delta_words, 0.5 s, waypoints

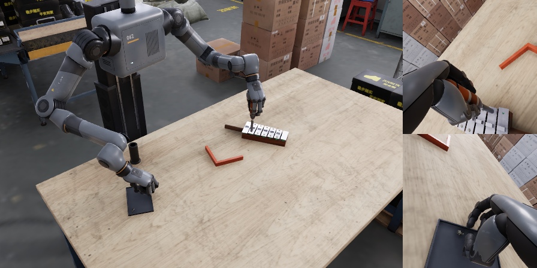R -224 970 936, 2 100 1, 100 -2 -10, 3, tips 17 33 107, 25 60 109, 6 44 75, -13 40 66. L 229 833 1307, 0 100 3, -32 -3 95, 21, tips 17 -27 124, 25 -64 124, 6 -65 124, -14 -43 56. Base. Camera 991, 0 59 81, 100 1 0

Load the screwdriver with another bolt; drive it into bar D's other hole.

R right 0 open 1t500500501i500499500m500500500r500500500 L up 1 close 15t503469488i500513496m500517492r500500500 B500500500
